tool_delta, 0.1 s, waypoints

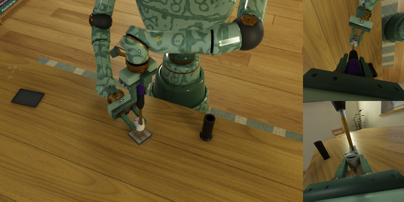R -60 925 673, 62 14 -77, -78 0 -63, 35. L -49 743 658, -1 100 0, 74 1 68, 35. Base. Camera 989, -1 76 65, 100 1 0

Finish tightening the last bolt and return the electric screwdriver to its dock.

R500502500499500501498 L501500505499500500490 B500500500
